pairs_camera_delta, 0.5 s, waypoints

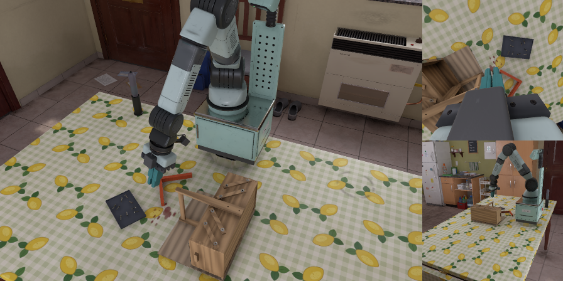R -177 126 1042, -24 82 53, -77 -49 41, 6. Camera 1735, -2 -76 -64

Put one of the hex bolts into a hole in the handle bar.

position x=+162 y=+51 z=-55 rotation rx=+25.7 ry=+6.6 rz=-22.6 grip=-6
